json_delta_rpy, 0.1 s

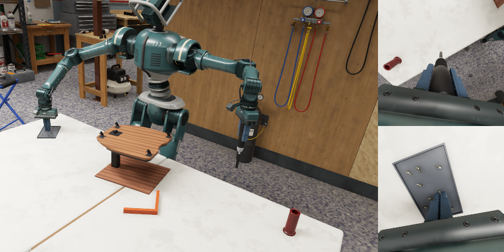R 464 -421 15, 0 0 -100, 59 -81 0, 2. L 338 669 294, 0 0 -100, -71 -70 0, 35. Base. Camera 1405 1003 808, -80 -44 -41, -52 85 10

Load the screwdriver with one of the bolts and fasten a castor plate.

{"right": {"position": {"x": 0.8, "y": -0.4, "z": 6.0}, "grip": 0.00}, "left": {"grip": 0.19}}
